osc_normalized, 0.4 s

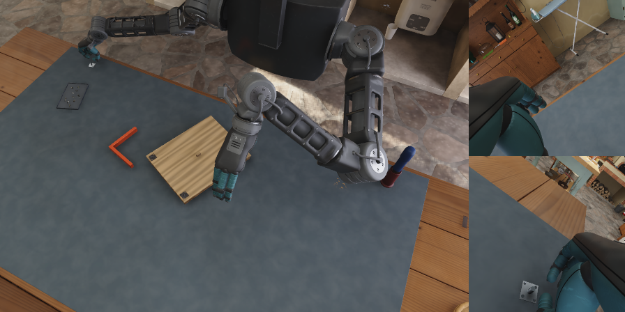R 45 -871 20, 1 0 -100, 2 -100 0, 8, tips 17 31 107, 18 63 108, 7 44 74, -10 40 66. L 516 73 415, 0 0 -100, -100 0 0, 96, tips 15 12 123, 21 -106 124, 4 -106 125, -13 -107 122. Base. Camera 903 277 1172, -49 -24 -84, -44 90 0

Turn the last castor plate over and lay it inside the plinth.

[0.047, 0.009, -0.053, 0.007, -0.008, -0.643, 0.84, 0.000, 0.000, 0.000, 0.000, 0.000, 0.000, 0.000, 0.000, 0.000, 0.000, 0.000, 0.000, 0.000, 0.000, 0.000, 0.000, 0.000, 0.000, -1.00, 0.000, 0.000, 0.000, 0.000, 0.000, 0.000, 0.000, 0.000, 0.000, 0.000, 0.000, 0.000, 0.000, 0.000, 0.000]
